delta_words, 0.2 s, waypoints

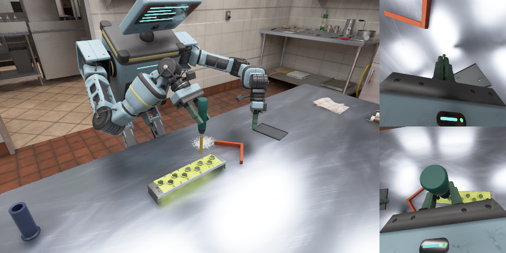R 46 362 688, 55 69 -46, -64 0 -77, 29. L 307 533 935, -3 95 -30, 18 30 94, 2. Base. Camera 601, 0 49 87, 100 0 0

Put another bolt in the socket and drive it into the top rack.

R near 2 cw 2 close 29 L left 80 up 10 near 60 tipnear 9 ccw 20 tipleft 21 close 2 B500500500
